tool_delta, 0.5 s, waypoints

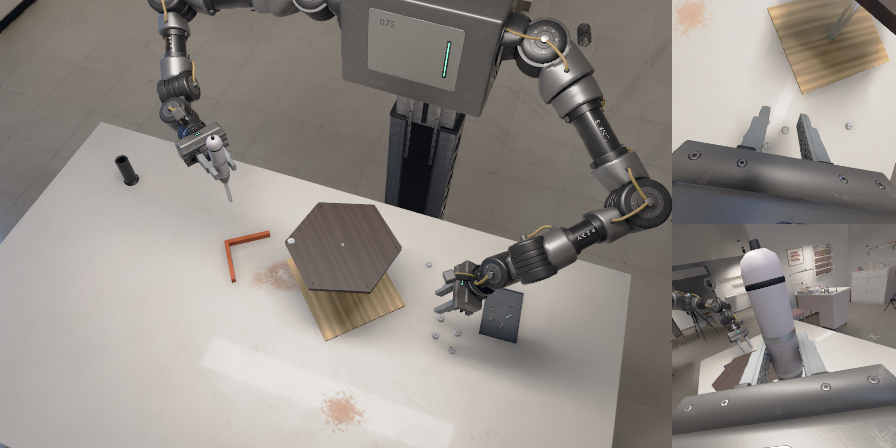R -281 999 829, 60 0 -80, -80 -1 -60, 34. L 217 1250 617, -52 85 8, 15 0 99, 36. Base. Camera 1402, -2 83 56, 100 3 0

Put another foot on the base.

R501500500500500500466 L393487567501500500500 B500500500
